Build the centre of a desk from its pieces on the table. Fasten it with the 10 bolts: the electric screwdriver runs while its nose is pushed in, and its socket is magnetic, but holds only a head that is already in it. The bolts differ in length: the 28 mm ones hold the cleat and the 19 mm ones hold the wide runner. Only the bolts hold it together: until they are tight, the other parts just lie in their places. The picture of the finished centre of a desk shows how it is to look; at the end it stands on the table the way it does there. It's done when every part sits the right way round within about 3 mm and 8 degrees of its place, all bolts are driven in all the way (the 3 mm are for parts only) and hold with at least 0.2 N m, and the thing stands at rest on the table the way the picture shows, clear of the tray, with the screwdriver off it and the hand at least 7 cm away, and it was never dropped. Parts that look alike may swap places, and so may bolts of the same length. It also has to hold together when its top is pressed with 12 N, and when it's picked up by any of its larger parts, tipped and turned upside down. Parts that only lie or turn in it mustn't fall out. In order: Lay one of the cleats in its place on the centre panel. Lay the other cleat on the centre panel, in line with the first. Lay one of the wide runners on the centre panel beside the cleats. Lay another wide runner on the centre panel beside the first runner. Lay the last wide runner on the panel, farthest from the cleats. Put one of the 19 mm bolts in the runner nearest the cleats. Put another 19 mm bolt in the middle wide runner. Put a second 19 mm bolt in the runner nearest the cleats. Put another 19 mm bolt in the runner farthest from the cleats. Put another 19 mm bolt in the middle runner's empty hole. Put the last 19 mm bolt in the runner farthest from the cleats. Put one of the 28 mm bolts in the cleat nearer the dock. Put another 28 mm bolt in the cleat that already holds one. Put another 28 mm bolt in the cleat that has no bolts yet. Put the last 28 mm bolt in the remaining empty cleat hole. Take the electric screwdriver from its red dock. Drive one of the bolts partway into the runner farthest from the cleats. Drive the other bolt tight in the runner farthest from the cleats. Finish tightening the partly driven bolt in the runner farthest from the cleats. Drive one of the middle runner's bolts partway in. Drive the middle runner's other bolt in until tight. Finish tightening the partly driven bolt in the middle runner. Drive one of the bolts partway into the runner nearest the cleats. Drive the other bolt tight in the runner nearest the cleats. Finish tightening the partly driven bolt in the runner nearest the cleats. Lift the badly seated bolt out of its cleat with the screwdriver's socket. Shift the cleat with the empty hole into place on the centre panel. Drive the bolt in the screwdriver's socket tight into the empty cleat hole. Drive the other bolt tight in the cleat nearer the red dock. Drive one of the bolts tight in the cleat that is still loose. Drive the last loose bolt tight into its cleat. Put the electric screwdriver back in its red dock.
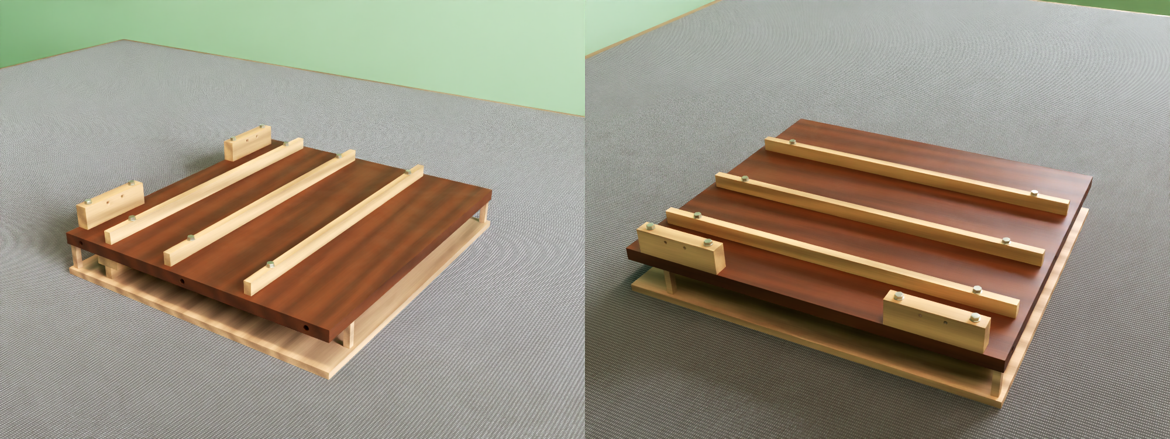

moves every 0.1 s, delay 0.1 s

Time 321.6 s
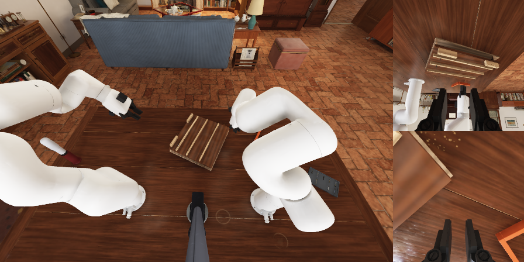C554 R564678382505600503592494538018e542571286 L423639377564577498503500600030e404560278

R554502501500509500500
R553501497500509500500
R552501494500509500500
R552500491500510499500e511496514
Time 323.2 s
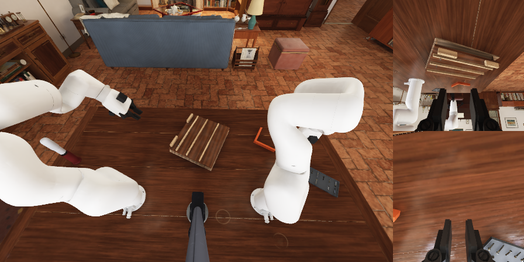C554 R650681353502599489598496482018e566567315 L423639377564577498503500600030e404560278

R531501463483509505500
R533503459482509506500
R530504455481509508500
R527503453480510509500
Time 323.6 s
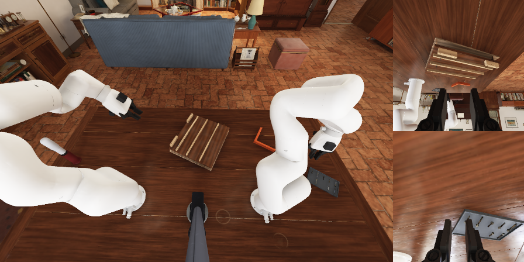C554 R664682335492593465595497470018e576574329 L423639377564577498503500600030e404560278

R525502454479510510500
R524502453478510511500
R520504458481509510500
R515509465484507508500
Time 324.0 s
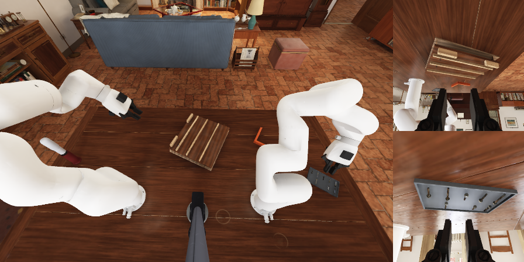C554 R674683315472576441590500457018e594588343 L423639377564577498503500600030e404560278

R510511476489505505500
R505510488495502503500
R503506494498501501500
hold
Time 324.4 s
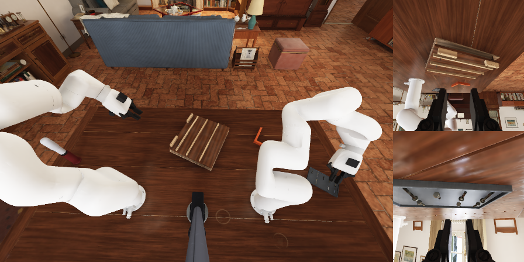C554 R678687306462565434587500451018e606599346 L423639377564577498503500600030e404560278

hold
hold
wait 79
R499501500
R498502497
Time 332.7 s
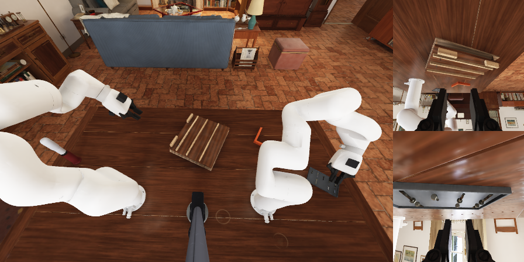C554 R678688306462565434587500451018e606600347 L423639377564577498503500600030e404560278

R496504494
R494507490500501500500
R493510489
R495509491
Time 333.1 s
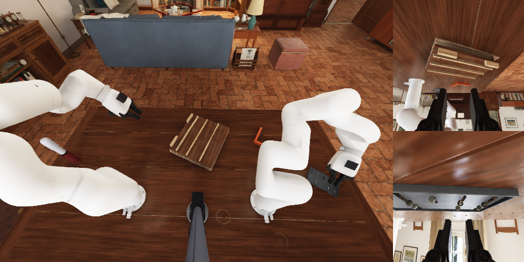C554 R677689304462565434587500450018e606600347 L423639377564577498503500600030e404560278

R497505495
R499502498
hold
hold
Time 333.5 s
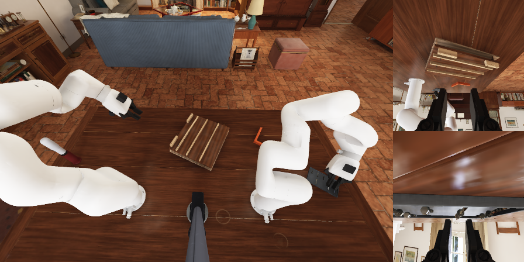C554 R675692301462565434587500450018e606600347 L423639377564577498503500600030e404560278

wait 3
R500501500
hold
R500501500
R500501500
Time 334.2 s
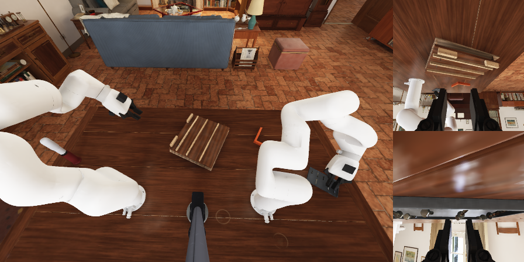C554 R675692301462565434587500450018e605600347 L423639377564577498503500600030e404560278

R500502500
hold
R500501500
R500501501
R500502501
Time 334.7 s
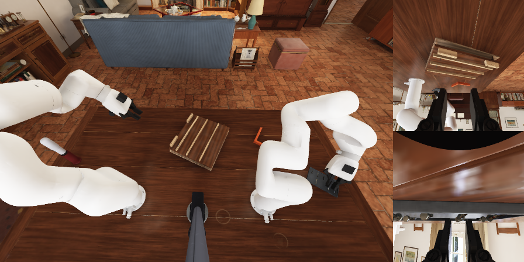C554 R675693301462565434587500450018e606601347 L423639377564577498503500600030e404560278

hold
R500501500
R500501500
R500502500500500500490
hold
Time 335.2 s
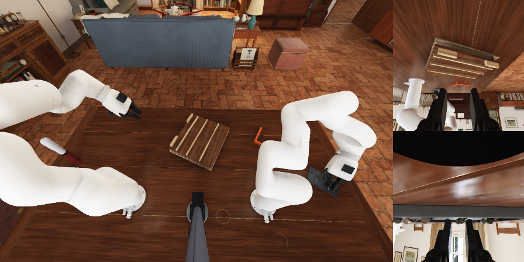C554 R675694301462565434587500450018e606601347 L423639377564577498503500600030e404560278

R500501500
hold
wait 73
R500500500
R500496500
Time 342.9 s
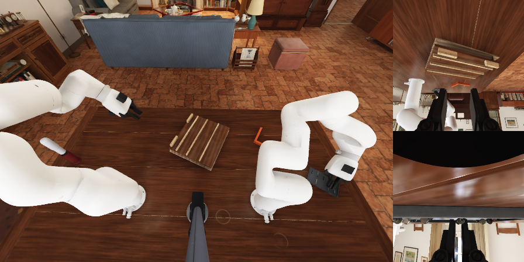C554 R675694301462565434587500450007e606601347 L423639377564577498503500600030e404560278

R499490502
R496481507502498499500
R491478515504496498500
R484480524507493497500
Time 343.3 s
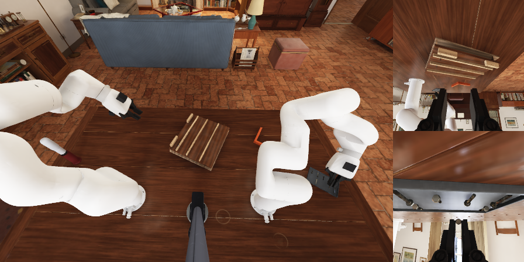C554 R674688304464566434588500452007e603598347 L423639377564577498503500600030e404560278

R477486532508491497500
R474491538509489496500
R471495541510489496500
R470498541511489496500
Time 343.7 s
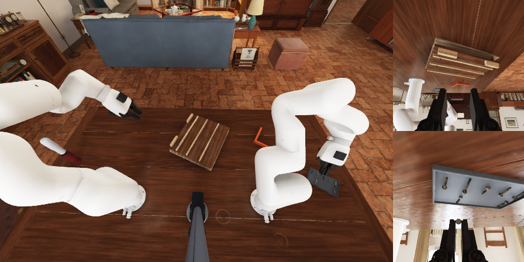C554 R664683318477576440594501465007e587586342 L423639377564577498503500600030e404560278

R469498541511489497500
R466498541511489497500
R465497540511489497500e474479468
R464498538511490498500
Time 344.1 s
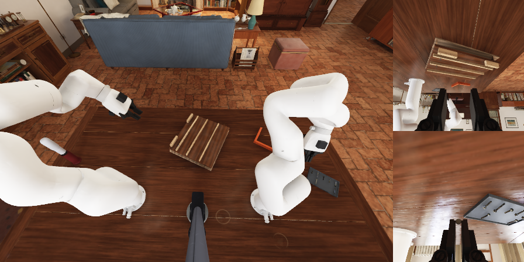C554 R650682336491586451598500481007e572576331 L423639377564577498503500600030e404560278

R463499538511490499500
R462499536510490500500
R463498535510490500500
R462498533511490500500
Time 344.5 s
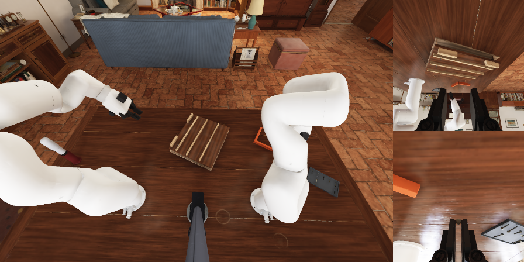C554 R634681352499593464600500496007e563569318 L423639377564577498503500600030e404560278

R460499533511490500500
R461499532510490501500
R460498533510490501500
R459497532510491501500
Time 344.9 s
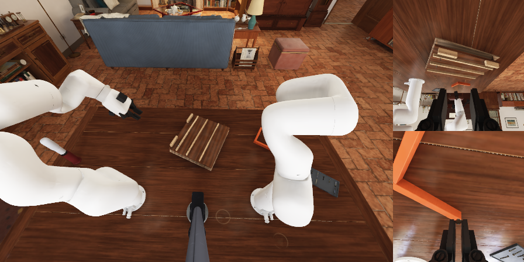C554 R616680366503598479599500512007e559566308 L423639377564577498503500600030e404560278

R456497532510490502500e498496484
R458496530510490503500
R458495529510490503500
R457496527510491503500
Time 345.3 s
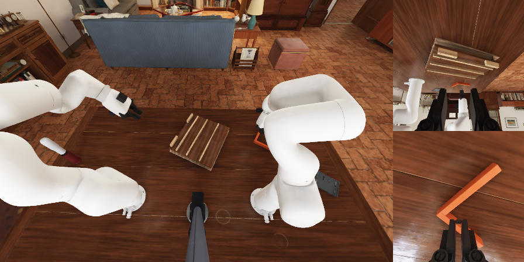C554 R598679380502600494596500526007e557565301 L423639377564577498503500600030e404560278

R455498524510491503500e504497491
R451499522510490503500
R452498520509491504500
R450498519509490505500
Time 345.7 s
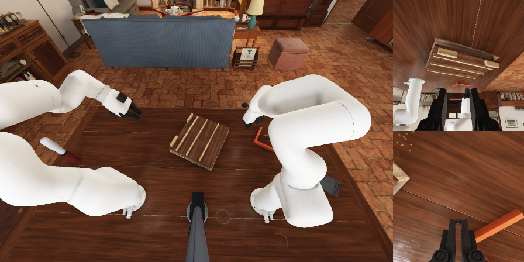C554 R578678390497600509592499540007e558564297 L423639377564577498503500600030e404560278

R452497517509491505500
R449498517509491505500
R450498518509491505500
R448498517509490505500
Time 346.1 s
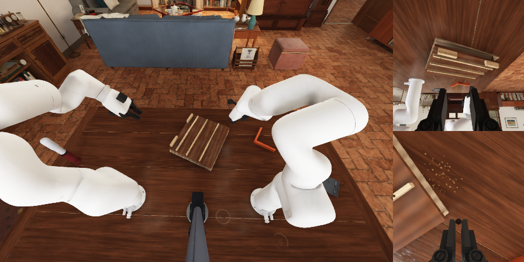C554 R556677398488597520586500552007e559563297 L423639377564577498503500600030e404560278

R450497516509490505500
R451497512508491506500
R452498509508491507500
R449499507508490507500
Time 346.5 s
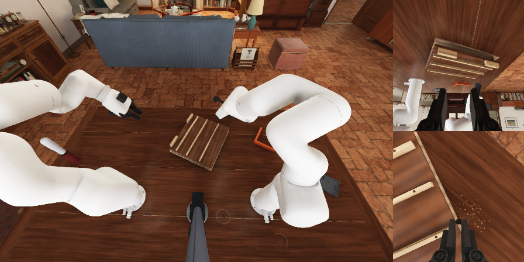C554 R534675404477593529577499564007e556565299 L423639377564577498503500600030e404560278

R450499505508491507500
R451499506507491507500
R454502506506492506500
R465507504505494505500e483511507
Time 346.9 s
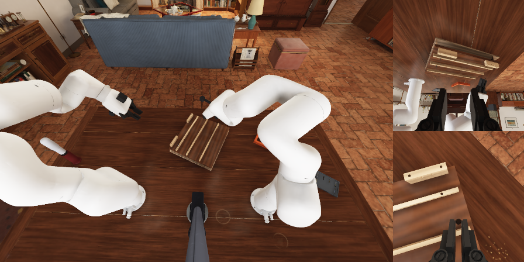C554 R512675407463586535567499574007e552568302 L423639377564577498503500600030e404560278

R476511502504495503500
R488510502
R496506502501500501500
hold
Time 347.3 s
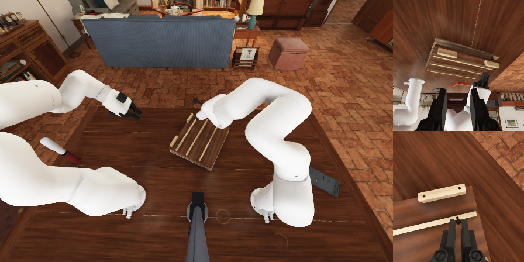C554 R503679408458583536563498577007e546572305 L423639377564577498503500600030e404560278

hold
R501500501
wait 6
R499501500
R498502500
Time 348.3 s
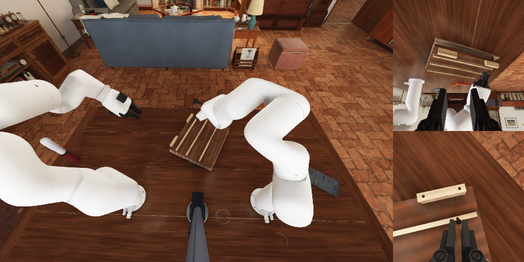C554 R503679408458583537564498577007e545572306 L423639377564577498503500600030e404560278

R497503500
hold
hold
hold
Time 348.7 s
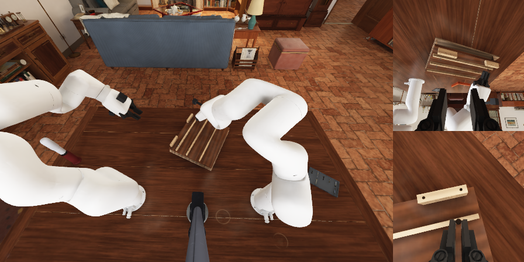C554 R502680408458583537564498577007e544573306 L423639377564577498503500600030e404560278

hold
Re504498503
hold
hold
R500501499500499500500
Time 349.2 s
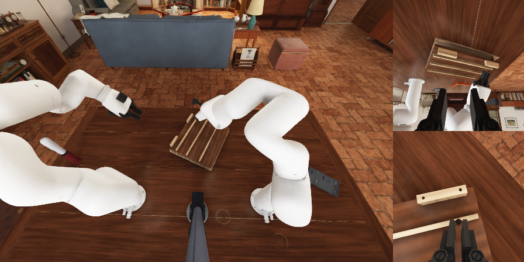C554 R502680408458583537564498577007e546572307 L423639377564577498503500600030e404560278

hold
hold
R500499500
hold
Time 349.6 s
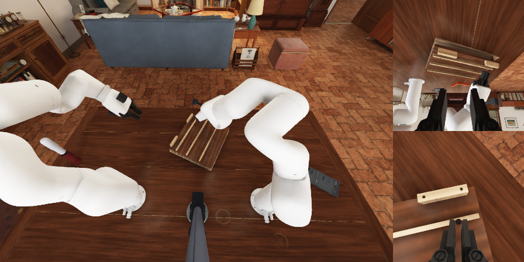C554 R502680408457583536563498578007e546572307 L423639377564577498503500600030e404560278

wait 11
R501501500
R501502500
R500503500
R499502500
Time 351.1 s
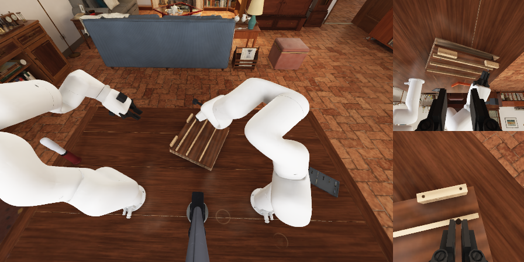C554 R503680408457583536563498578007e546572307 L423639377564577498503500600030e404560278

R500502500
hold
R500502500
R500502500
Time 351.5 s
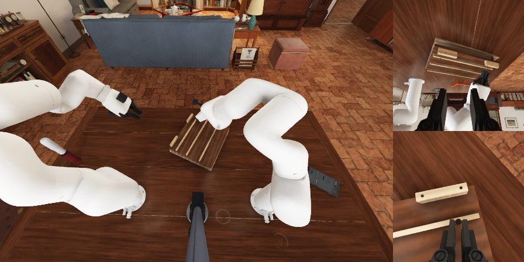C554 R502681408457583536563498578007e545573307 L423639377564577498503500600030e404560278

R500502500
R500502500
R500502500
R500502500
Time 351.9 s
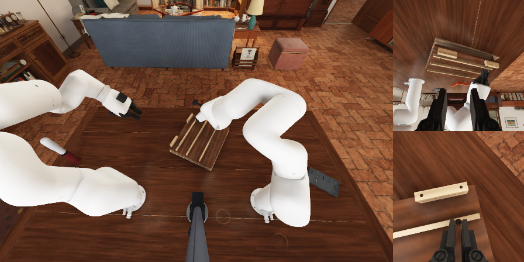C554 R502682408457583536563498578007e545573307 L423639377564577498503500600030e404560278

R500502501
R500502500
hold
hold
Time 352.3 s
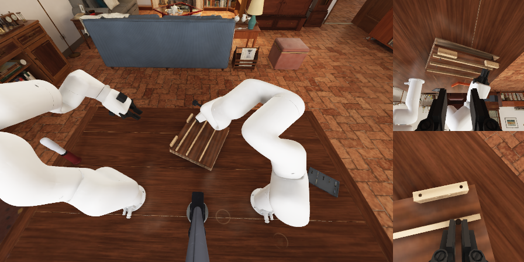C554 R502683408457583536563498578007e544574308 L423639377564577498503500600030e404560278

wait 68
R500500500500500500510
hold
hold
hold
hold
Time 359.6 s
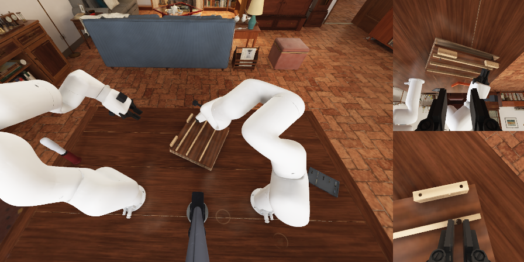C554 R502683408457583536563498578015e544574308 L423639377564577498503500600030e404560278

hold
R500499500
R500495500
R503490500499501499500
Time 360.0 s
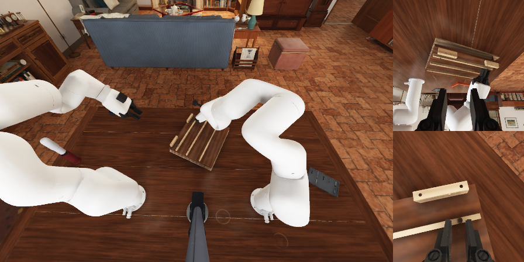C554 R502683408457583536563498578017e545574308 L423639377564577498503500600030e404560278

R511485500498502497500
R522485499495504495500
R535491498492507493500
R545497497490508491500
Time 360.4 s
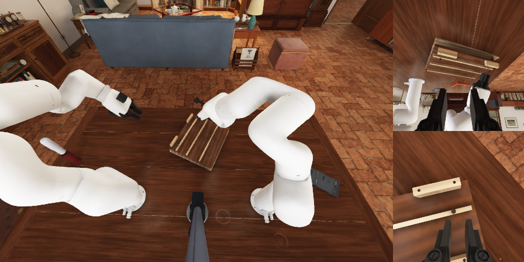C554 R507678408462586535566498576017e548570305 L423639377564577498503500600030e404560278

R550500495489509490500
R552500495489510490504e501498494
R553502494489510490500
R553502493489510491500
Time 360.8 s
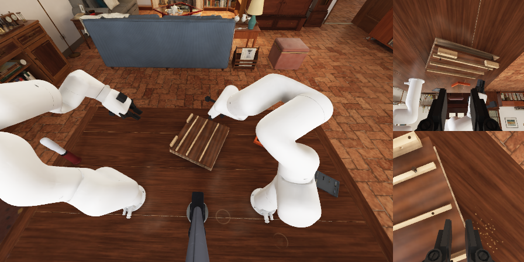C554 R528677406479595525575499566017e551568302 L423639377564577498503500600030e404560278

R554501492490510492496
R554501490491509494500
R555500488492510495500
R555501487493510495500
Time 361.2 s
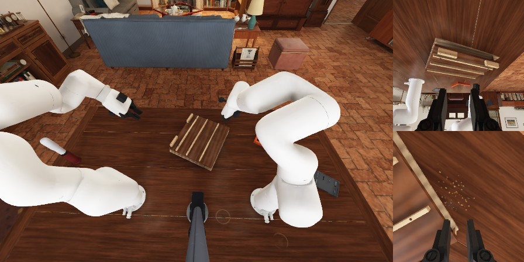C554 R551678402493599513584499554017e552567302 L423639377564577498503500600030e404560278

R550503485494510496500
R549505483494510497500
R548505484496510498500
R549504484497510499500e504499503
